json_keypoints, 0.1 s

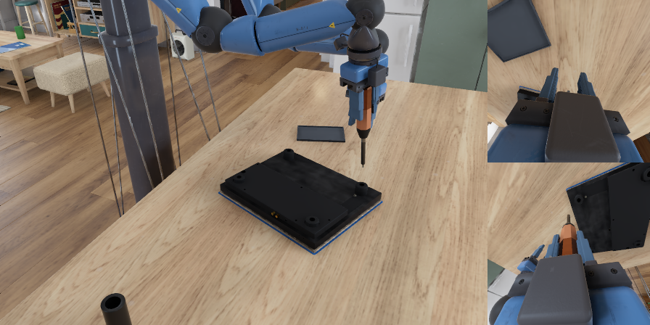R 630 6 231, 5 15 -99, -37 -91 -16, 31. L 554 216 91, -2 -8 -100, 100 -3 -1, 40. Base. Camera 923 -855 638, -51 69 -52, 82 58 -4
{"right": {"points": [624.3, -12.5, 349.1, 639.5, 29.5, 234.8, 620.5, -17.5, 226.5]}, "left": {"points": [555.8, 224.8, 210.6, 584.0, 214.8, 90.5, 523.7, 216.5, 91.4]}, "base": [0.0, 0.0, 0.000]}

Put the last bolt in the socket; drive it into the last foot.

{"right": {"points": [648.7, -13.4, 351.2, 654.2, 0.7, 231.8, 646.0, -17.6, 230.9]}, "left": {"points": [553.4, 216.2, 211.6, 584.8, 215.4, 91.9, 524.5, 215.5, 91.3]}, "base": [-0.1, 0.0, 0.000]}
